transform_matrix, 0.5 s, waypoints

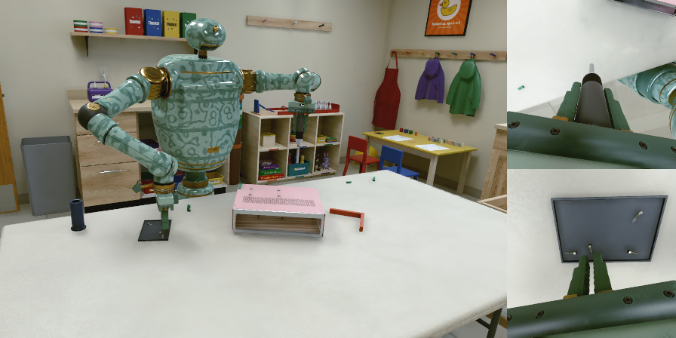R 414 -376 34, 0 0 -100, -94 35 0, 8. L 397 272 292, 1 -1 -100, -71 -71 0, 33. Base. Camera 1472 -912 600, -72 63 -30, 65 76 4
right matrix: -0.354 -0.935 0.000 0.414 -0.935 0.354 0.001 -0.376 -0.001 0.000 -1.000 0.034; gripper: 0.008
left matrix: 0.706 -0.709 0.012 0.397 -0.709 -0.706 -0.011 0.272 0.016 -0.001 -1.000 0.292; gripper: 0.033
base: 0.000 0.000 0.000

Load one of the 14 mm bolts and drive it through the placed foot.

right matrix: -0.362 -0.932 0.007 0.411 -0.932 0.362 0.003 -0.379 -0.006 -0.006 -1.000 0.014; gripper: 0.009
left matrix: 0.706 -0.709 0.012 0.397 -0.709 -0.706 -0.010 0.272 0.016 -0.001 -1.000 0.293; gripper: 0.000
